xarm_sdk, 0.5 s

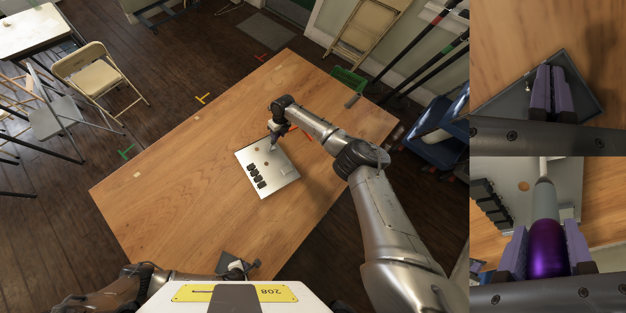R 593 -210 203, -23 -11 -97, 48 -88 -1, 36. L 3 -39 20, 12 -29 -95, -93 -37 0, 2. Base. Head 0 69. Camera 216 0 884, 36 0 -93, 0 -100 0
right.set_servo_cartesian([593.5, -209.9, 203.5, -179.2, 14.4, 28.7])
right.set_gripper_position(325)
left.set_servo_cartesian([3.5, -38.8, 20.3, -179.8, -18.0, -68.1])
left.set_gripper_position(15)
base.move(0.0, 0.0, 0.0)
head.move(0.1, 68.8)

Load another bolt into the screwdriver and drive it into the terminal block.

right.set_servo_cartesian([593.1, -211.0, 196.6, -179.4, 14.2, 28.7])
right.set_gripper_position(1)
left.set_servo_cartesian([3.7, -38.5, 19.3, -179.7, -18.0, -68.1])
left.set_gripper_position(0)
